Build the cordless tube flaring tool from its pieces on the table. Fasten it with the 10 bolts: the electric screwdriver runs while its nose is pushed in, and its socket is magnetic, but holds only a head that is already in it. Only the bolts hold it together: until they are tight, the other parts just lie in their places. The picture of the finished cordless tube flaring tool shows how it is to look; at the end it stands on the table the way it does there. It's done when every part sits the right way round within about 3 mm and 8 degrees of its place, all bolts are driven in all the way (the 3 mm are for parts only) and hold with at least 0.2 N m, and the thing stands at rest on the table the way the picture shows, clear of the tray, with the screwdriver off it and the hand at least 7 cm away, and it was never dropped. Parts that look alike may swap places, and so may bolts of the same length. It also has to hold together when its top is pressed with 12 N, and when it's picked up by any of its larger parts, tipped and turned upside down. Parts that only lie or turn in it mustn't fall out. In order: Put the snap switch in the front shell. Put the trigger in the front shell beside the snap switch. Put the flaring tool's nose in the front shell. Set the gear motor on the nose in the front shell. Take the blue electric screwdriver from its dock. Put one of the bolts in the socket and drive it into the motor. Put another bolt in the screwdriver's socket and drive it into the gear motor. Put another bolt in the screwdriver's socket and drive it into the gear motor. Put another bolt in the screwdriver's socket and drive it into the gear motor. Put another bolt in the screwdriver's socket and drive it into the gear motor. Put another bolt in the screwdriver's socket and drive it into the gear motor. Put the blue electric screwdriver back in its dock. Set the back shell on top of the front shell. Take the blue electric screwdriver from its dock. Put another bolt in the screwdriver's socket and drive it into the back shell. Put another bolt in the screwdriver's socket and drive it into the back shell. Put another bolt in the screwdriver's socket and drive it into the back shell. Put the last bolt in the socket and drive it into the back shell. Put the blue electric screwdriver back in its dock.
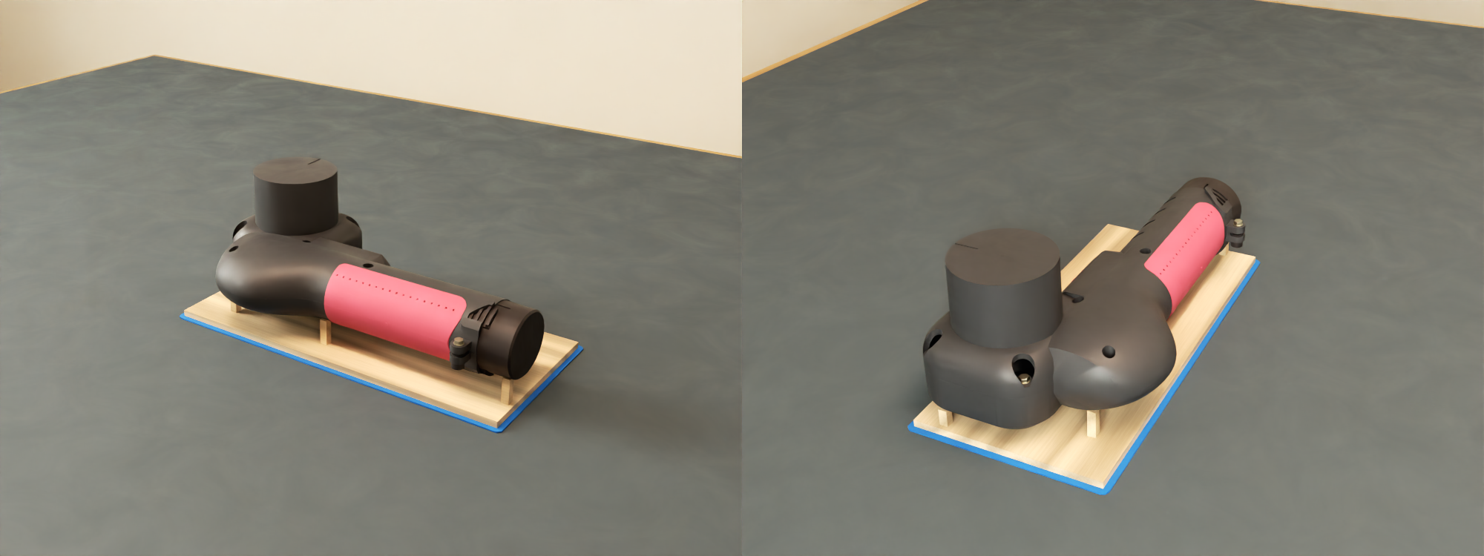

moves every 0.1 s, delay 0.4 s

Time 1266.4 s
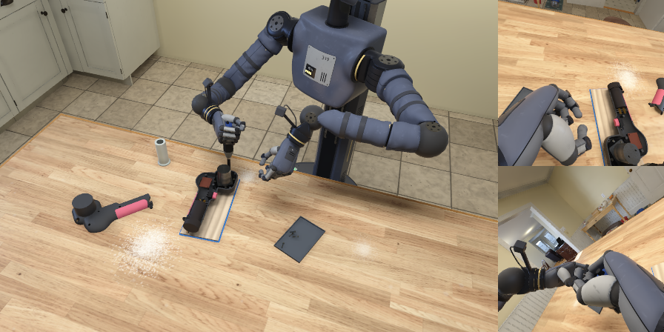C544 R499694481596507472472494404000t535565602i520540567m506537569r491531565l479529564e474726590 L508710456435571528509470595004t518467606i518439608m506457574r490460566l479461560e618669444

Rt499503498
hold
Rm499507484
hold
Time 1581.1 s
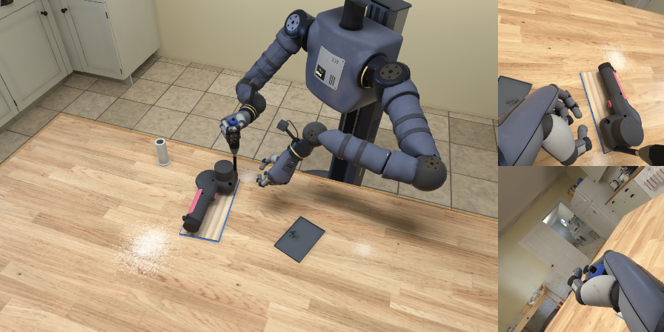C544 R491691470523498403403493478000t537564602i520537570m505536570r491533569l477531567e496729593 L508719461439564547526460588004t518467607i518439608m507456574r490460566l479461559e616681425

R500500500
hold
R500500501
R500500501
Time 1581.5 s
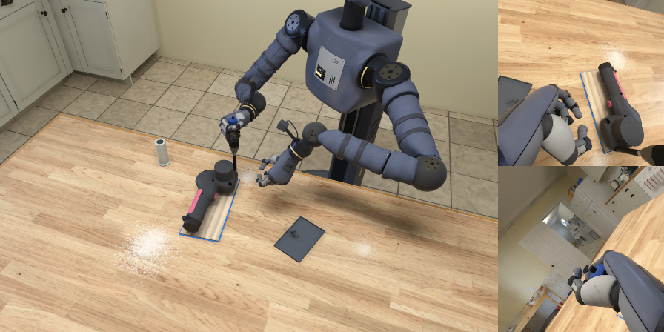C544 R491690470523498403403493478000t537564602i520537570m505536570r491533569l478531567e495728593 L508719461439564547526460588004t518467607i518439608m507456574r490460566l479461559e616681425

Rr499509478
R499501500m501508481
Ri500506484
R500501500
R501501500
R502500500
R501499500
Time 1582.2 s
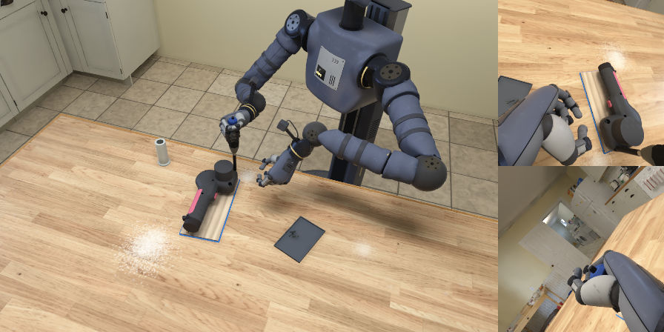C544 R491690470523498403403493478000t537564602i520537570m505536570r491533569l478531567e496728593 L508719461439564547526460588004t518467607i518439608m507456574r490460566l479461559e616681425

Rm500508482
R500500501
hold
R500499500
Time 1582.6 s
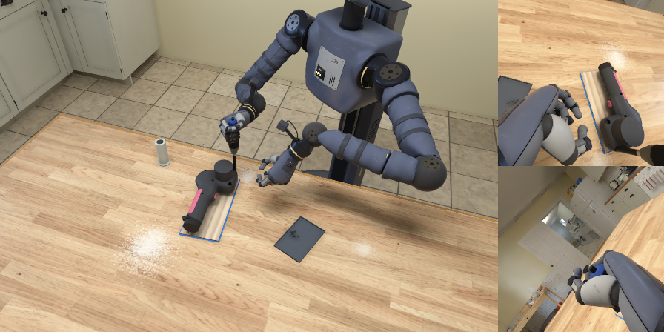C544 R491691470522498403403493478000t537564602i520537570m506536570r491533569l478531567e496729593 L508719461439564547526460588004t518467607i518439608m507456574r490460566l479461559e616681425

hold
hold
hold
hold
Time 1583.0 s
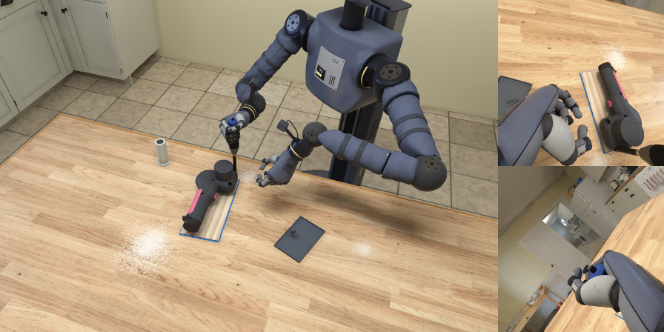C544 R491691470523498403403493478000t537564602i520537570m506536570r491533569l478531567e496729593 L508719461439564547526460588004t518467607i518439608m507456574r490460566l479461559e616681425

hold
Ri501506484
hold
hold
hold
hold
hold
hold
hold
Rm499508482
hold
hold
hold
hold
hold
Rm500508482
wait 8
Rm501508481
hold
hold
hold
hold
hold
hold
Rm500508482r499509478
hold
hold
Lt500501500i500499500
R501501501 L501500499498501499500i500498500
R501504501i501506483e499501502 L502501497496505496500
R501505501 L503502495494510493500t500501500
R500507500 L505503493491514490500
R499508500 L506506490488519486500
L506507488486523483500
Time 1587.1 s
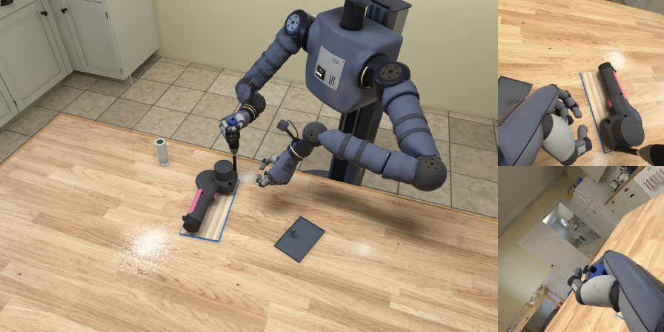C544 R491691470523498403403493478000t537564602i520537570m506536570r491533568l478531567e496729594 L508719461441566547526461588006t518468607i518438608m507456574r490460566l479461559e615680425

L506507488486525482500e486489498
L508507489487527482500
L508508489488528483500
R498506500m499508482 L508510489490529483500
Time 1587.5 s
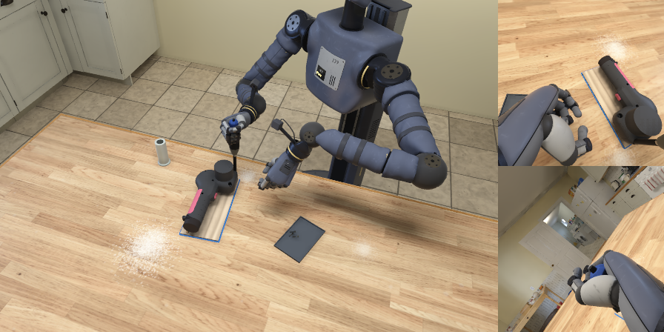C544 R491692470523498403403492477000t537564602i520537570m506536570r491533569l478531567e496729594 L512722457465581547542468585007t518468607i518437608m507456574r490460566l479461559e612677424

L508510489492530483500
L508510489494530483500
L508510490496531484500
L508509490498532485500e484496501
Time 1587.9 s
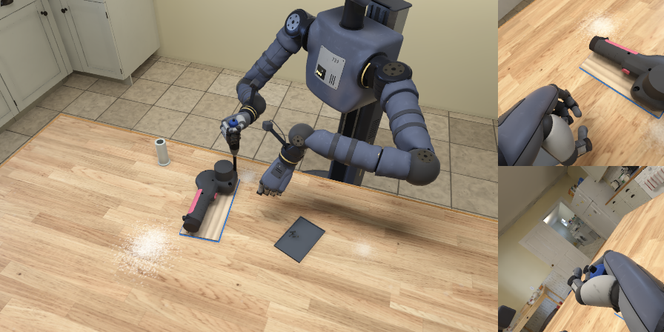C544 R491692470523498403403493477000t537564602i520537570m506536570r491533569l478531567e497729594 L516725452501593538563470572007t518469607i518437608m507456574r490460566l479461559e608674424

L509510490500532486500
L509510489502532487500
Ri500506484 L510511490504532487500
Rm500508482 L510511491505532488500
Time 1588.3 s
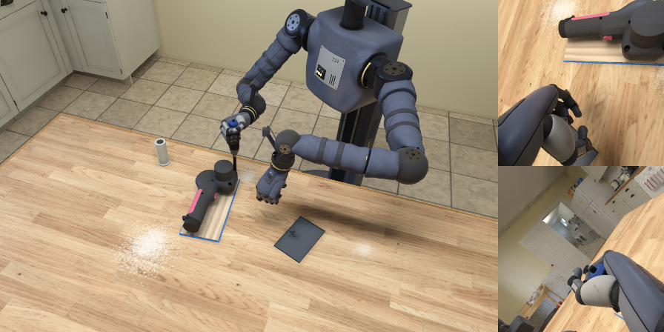C544 R491692470523498403403493477000t537564602i520537570m505536570r491533569l478531567e497729594 L521730447539590520580457541007t518469607i518437608m507456574r490460566l479461559e600674424

R499506500 L508511491507532489500
L507510491509532490500
L507510491510533492500e490502503
L507510491512532493500
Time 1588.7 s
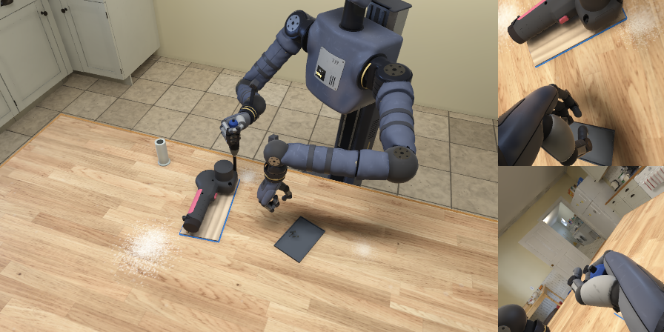C544 R491692470523498403403493477000t537564602i520537570m505536570r491533569l478531567e496729594 L527734440562578495578438494007t518469607i518437608m507456574r490460566l479461559e593674425

L507510492514531494500
R498506500 L507510492515531495500
L506509491516531497500
L506508492517530498500
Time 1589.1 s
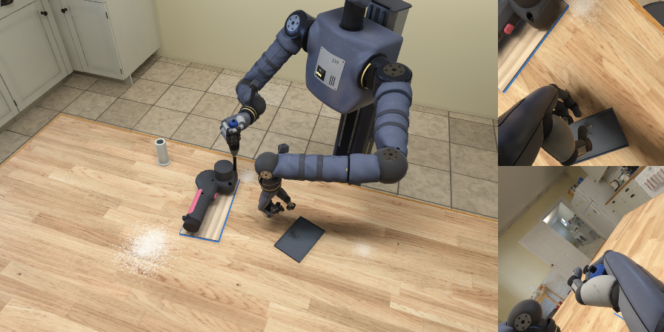C544 R491692470523499403403493477000t537564602i520537570m505536570r491533569l478531567e497729594 L531739436564572473555432451007t518469607i518437608m507456574r490460566l479461559e588676427

R499505501 L505508493518530499500
L503507493519529500500
L503508493520528502500e495503502
R499505500 L503508493521528503500
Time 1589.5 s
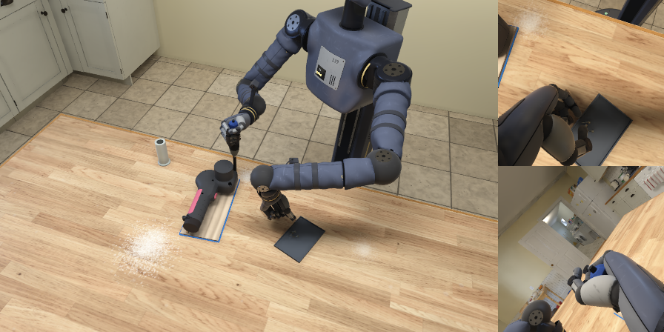C544 R491693470523499403403493477000t537564602i520537570m505536570r491533569l478531567e497729594 L533743432555575463524443422007t518469607i518437608m507456574r490460566l479461559e586678428

Ri501506484 L502507493521526504500
R499505501 L500507494521524504500
L500507494518520504500
L501506495514516503500
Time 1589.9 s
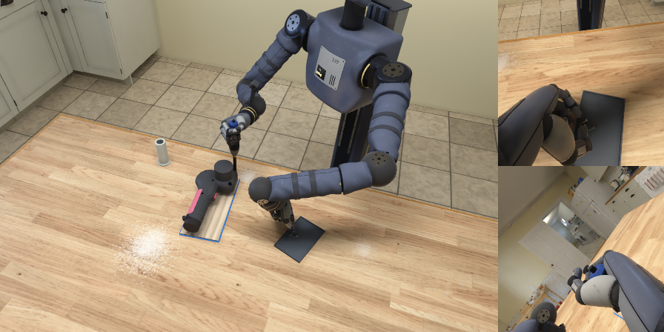C544 R491693470523498403403493477000t537564602i520537570m505536570r491533569l478531567e497729594 L534747429536587466481472406007t518469607i518437608m507456574r490460566l479461559e584681429

R498505500 L501504497510513503500
Rm501508482 L500502498507509502500e496498501
R499505501 L500501499504505501500
hold
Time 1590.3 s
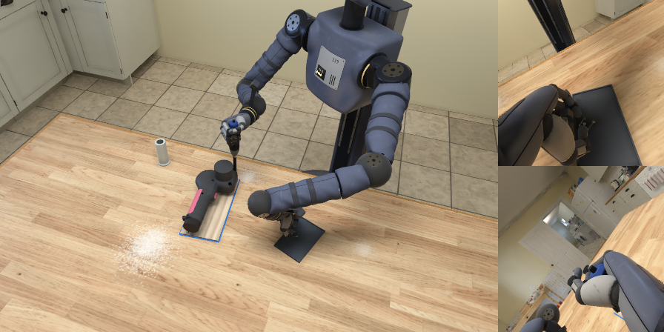C544 R491693470523498403403493477000t537564602i520537570m505536570r491533569l478531567e497729594 L534750428522596482453495412007t518469607i518437608m507456574r490460566l479461559e582684430

R499505500
hold
hold
R498505501m500508481
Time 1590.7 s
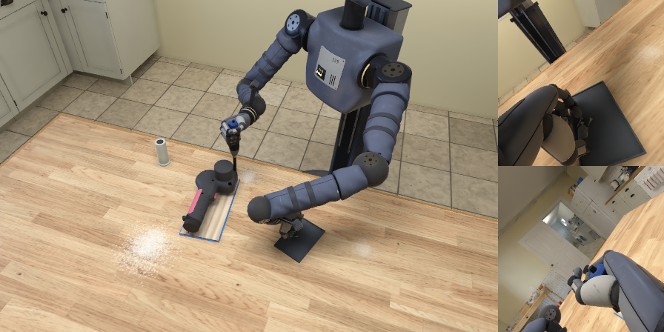C544 R491693470523498403403493477000t537564602i520537570m506536570r491533569l478531567e497729594 L534751427517598491441503419007t518469607i518437608m507456574r490460566l479461559e581684431

hold
R499505501
R499505500
hold
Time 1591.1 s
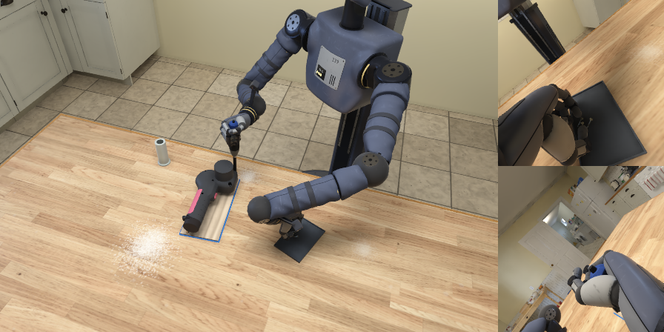C544 R491693470523499403403493477000t537564602i520537570m506536570r491533569l478531567e497729594 L534751427517598491441503419007t518469607i518437608m507456574r490460566l479461559e581684431

R499505500
Rm499508482
hold
R499505501e501502502
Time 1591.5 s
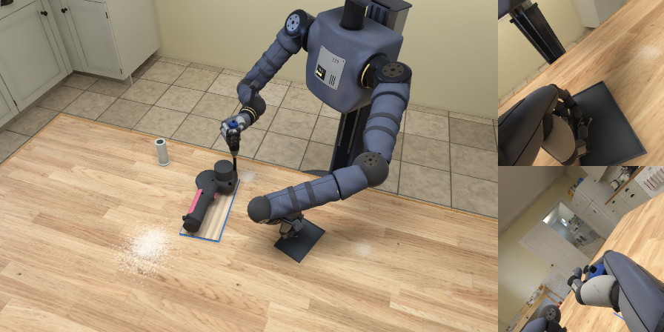C544 R491693470523498403403493477000t537564602i520537570m506536570r491533569l478531567e497730594 L534751427517598491441503419007t518469607i518437608m507456574r490460566l479461559e581684431

R499506500
hold
hold
hold
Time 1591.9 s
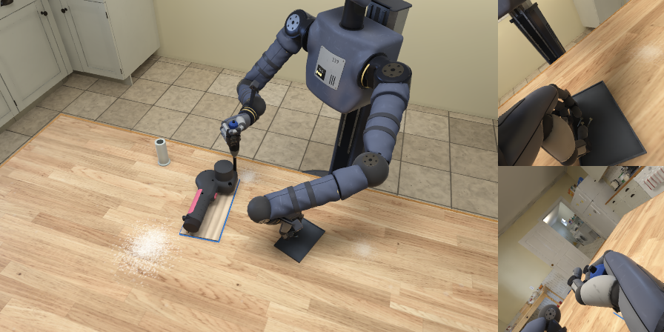C544 R491693470523498403403493477000t537564602i520537570m505536570r491533568l478531567e497730594 L534751427517598491441503419007t518469607i518437608m507456574r490460566l479461559e581684431

R499506500
Rm500508482
hold
hold
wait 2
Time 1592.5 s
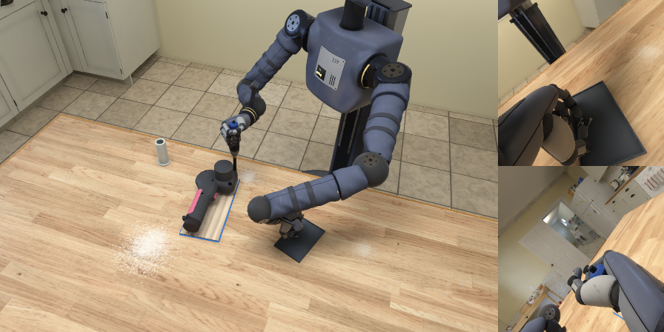C544 R491694470523499403403492477000t537564602i520537570m505536570r491533568l478531567e497730594 L535751427517598491441503419007t518469607i518437608m507456574r490460566l479461559e581684431

R498506501
hold
hold
R499507500
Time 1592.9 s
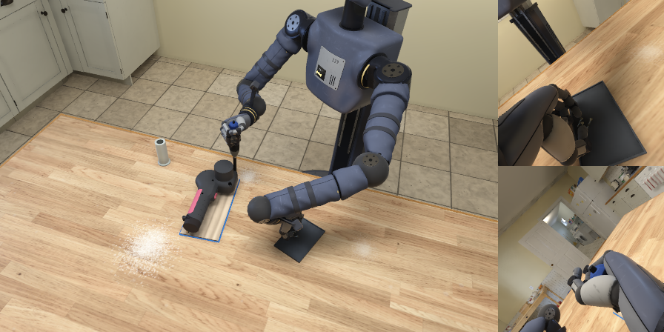C544 R491694470523499403403492477000t537564602i520537570m505536570r491533568l478531567e497730594 L535751427517598491441503419007t518469607i518437608m507456574r490460566l479461559e581684431

hold
Ri500506484
hold
hold
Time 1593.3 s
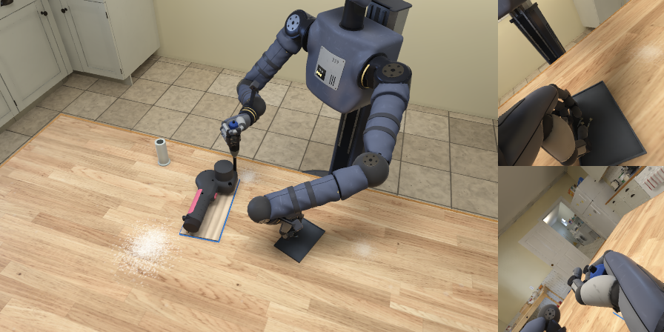C544 R491694470523499403403492477000t537564602i520537570m505536570r491533568l478531567e497730594 L535751427517598491441503419007t518469607i518437608m507456574r490460566l479461559e581684431

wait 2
R498505500
R498501501
R498495501e496497500
R498489501
R499484500 L500500500
R501477500
R501480500e488489494
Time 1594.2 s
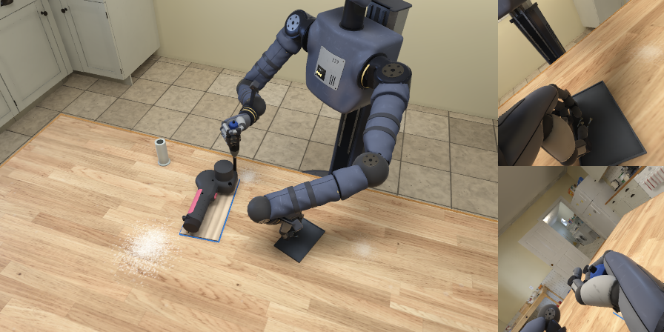C544 R491693470523499403403493477000t537564602i520537570m505536570r491533568l478531567e497730594 L534751427517598491441503419007t518469607i518437608m507456574r490460566l479461559e581684431

R500485500i501506484
R500490501m501508482
R501494501
R501497501
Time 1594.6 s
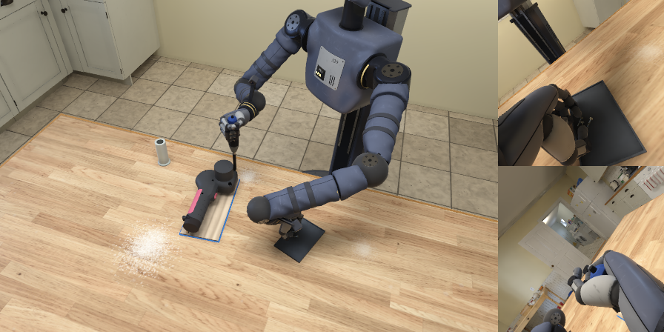C544 R490687470522498403403493478000t537564602i520537570m505536570r491533568l478531567e494727592 L534751427517598491441503419007t518469607i518437608m507456574r490460566l479461559e581684431

hold
hold
hold
Rm500508482
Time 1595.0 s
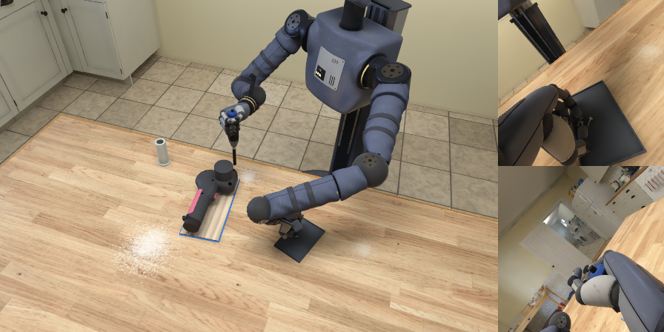C544 R490683470522498403403493478000t537564602i520537570m506536570r491533568l478531567e492725591 L534751427517598491441503419007t518469607i518437608m507456574r490460566l479461559e581684431

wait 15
Rm499508482
hold
hold
hold
hold
Rm500508482
hold
hold
hold
Rr500509478
hold
hold
hold
hold
Rr499509478
hold
Rm501508482
hold
hold
hold
hold
hold
Rm500508482
L501500500
L503504500
L506508501
L506511501500501500500
L505513501
L502511501
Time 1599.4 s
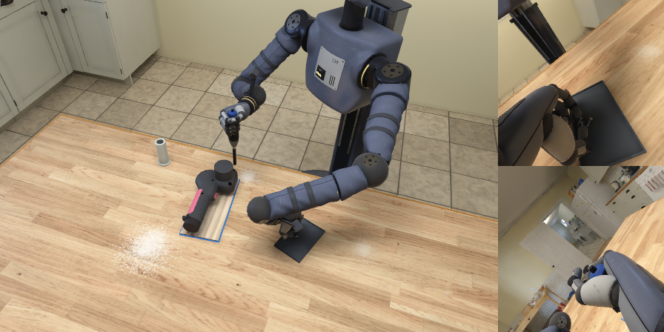C544 R491683470523498403403493478000t537564602i520537570m506536570r491533568l478531567e492725591 L535752427517598491441503419007t518469607i518437608m507456574r490460566l479461559e581684431

L500507500
L499505500
Lt499501501
L500504500501500499500t498502501
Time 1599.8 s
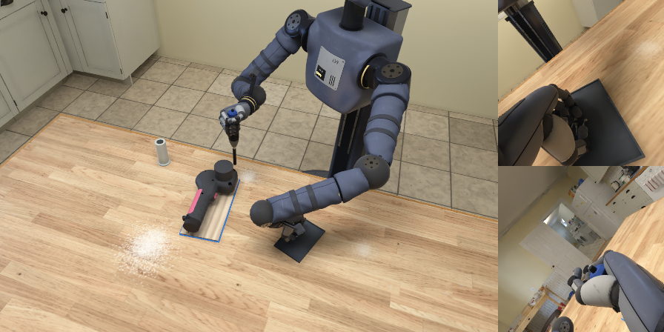C544 R491682470523498403403493478000t537564602i520537570m506536570r491533568l478531567e492725591 L537756427517598491440503420007t518469607i518437608m507456574r490460566l479461559e582686431

Lt498502502
hold
hold
Lt497503503i499500500
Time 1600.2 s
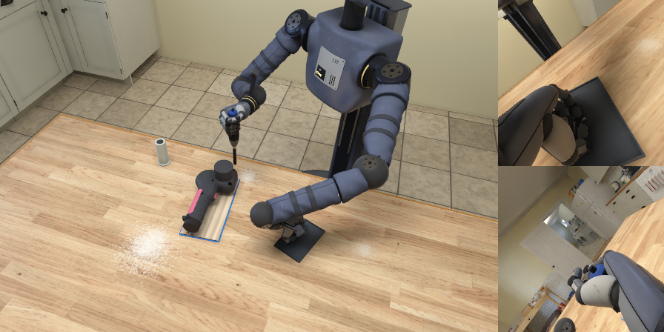C544 R491682470523498403403493478000t537564602i520537570m506536570r491533568l478531567e492725591 L536757427517598491440503420006t519467605i518437608m507456574r490460566l479461559e581687431

Rm499508482 Lt498497502i500505500
L501503500t499497501
Li501505500
Lt499498501i500505500
Li500505500
Rm500508482 Lt499502501i500505500
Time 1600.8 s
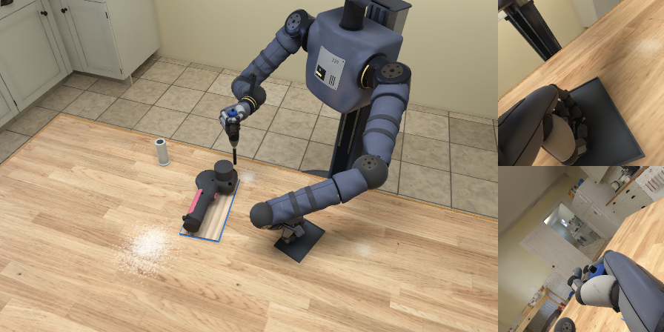C544 R491682470523498403403493478000t537564602i520537570m505536570r491533568l478531567e492725591 L536757427517598491440503420004t518466606i518439608m507456574r490460566l479461559e581687431

Li500502500
Lt500497499i501504498m500500499r500500499
Lt501491496i502508495m500500497r500500497l500500497
Lt501487494i502511492l501500497
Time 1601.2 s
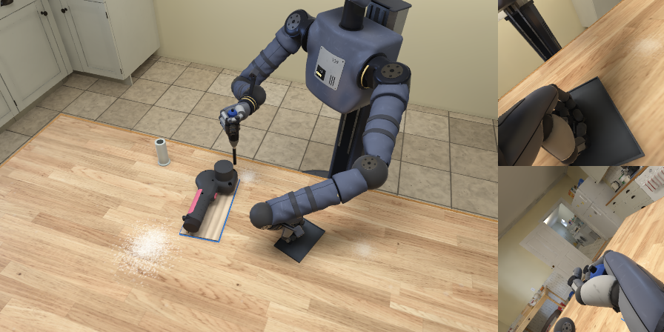C544 R491682470523498403403493478000t537564602i520537570m505536570r491533568l478531567e492725591 L536757427518598491440503420000t518464605i519445608m507456574r490460566l479461559e581687431

Ri501506484 L501499500i501510494m500500497r500500497
L501495501t501488495m500500497r500500497l501499498e501494498
L501490500i501511493m500500497l501499498
L500486500t502489494m500500497r500500497l500500498
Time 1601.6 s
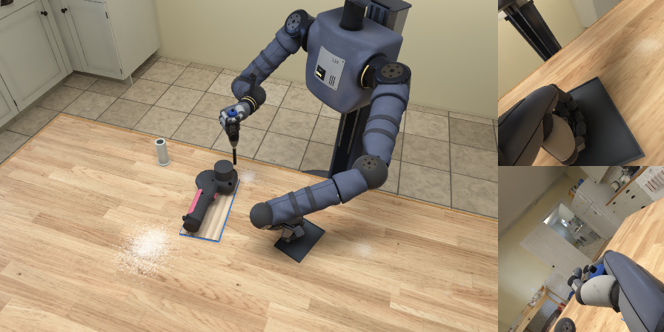C544 R491682470523498403403493478000t537564602i520537570m505536570r491533568l478531567e492725591 L536757427518598491440504420000t518462604i520449606m507456573r490460565l479461559e581687431

L500487500m500500497r500500497l500500498
L500489500m500500497l500500498
Rm501508482 L500493500m500500497r500499497l500499498
L500497500m500500497l500499498
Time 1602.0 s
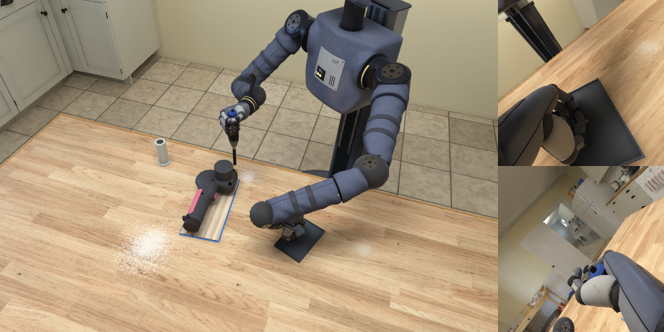C544 R491683470523498403403493478000t537564602i520537570m505536570r491533568l478531567e492725591 L537755427518598491440504420000t517461605i520449607m507456569r490460561l479460555e582684430

Lm500499498
Lm500499498r500499499l500499499
Lt502489493
Rm500508482 Lr500498499
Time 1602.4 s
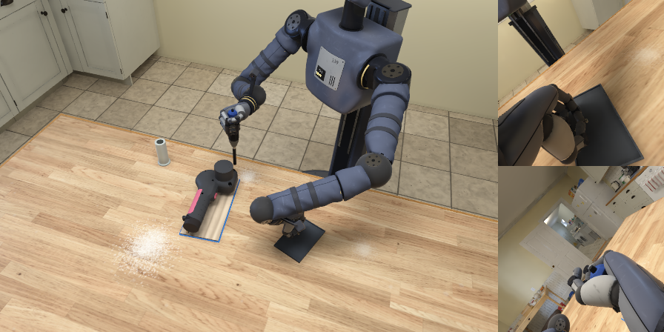C544 R491682470523498403403493478000t537564602i520537570m505536570r491533568l478531567e492725591 L537751427518598491440504420000t517461605i519449607m507456565r490460558l479460553e582683430

Rr499509478
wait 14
Rm499508482
hold
hold
hold
hold
Rm500508482
hold
hold
hold
hold
hold
hold
R500496500e496495500 L499498502499497500500
R500492500 L497497504498492499500
R500487500 L495496506498485498500
R499482499501500499500 L494494507497479497500
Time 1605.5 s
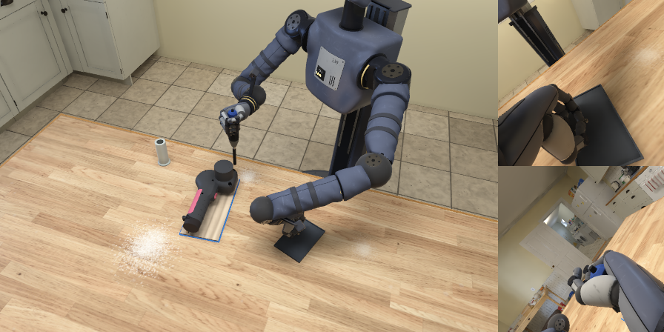C544 R491683470523498403403493478000t537564602i520537570m505536570r491533568l478531567e492725591 L537751427518598491440504420000t517461605i519449607m507455563r490457556l478458551e582683430

R493478496500499495500m501508482e487485491 L492492509496473497500
R486476494500498491500 L490490511495468496500
R478479490500498488500e485481489 L490490511495466495500
R472484487499498485500e487482489 L490491511495466495500e513495495
